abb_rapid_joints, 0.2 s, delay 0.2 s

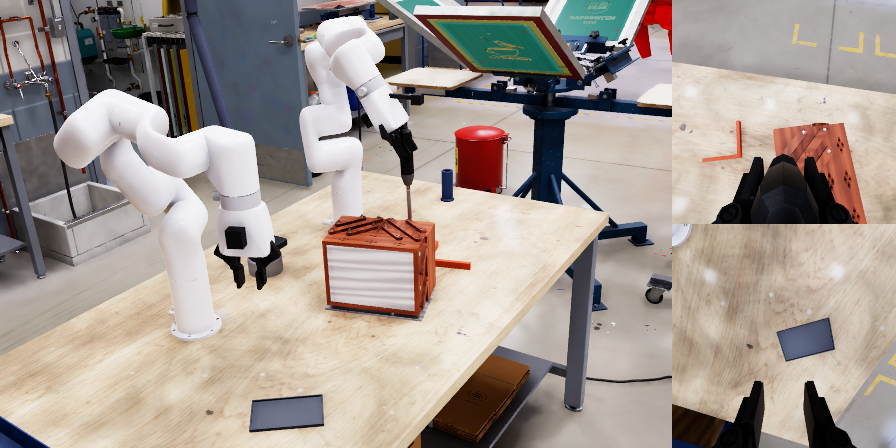R joints 34 -33 -43 128 -22 79 -112, 400 -451 290, 0 0 -100, 92 40 0, 34. L joints 37 -26 6 122 -24 65 -121, 420 100 400, 51 9 -86, 16 -99 -1, 34. Camera 1299 -1315 907, -57 73 -39, 80 59 -7
T_ROB_R: MoveAbsJ [34.4,-33.2,-42.6,128.0,-22.3,78.7,-111.9], vmax, fine, tool0;
T_ROB_R: g_MoveTo 34.3;
T_ROB_L: MoveAbsJ [36.9,-25.6,6.0,122.3,-24.1,65.3,-121.4], vmax, fine, tool0;
T_ROB_L: g_MoveTo 34.4;

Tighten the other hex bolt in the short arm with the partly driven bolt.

T_ROB_L: MoveAbsJ [37.1,-25.3,5.8,121.9,-23.4,65.2,-121.5], vmax, fine, tool0;
T_ROB_L: g_MoveTo 0.0;
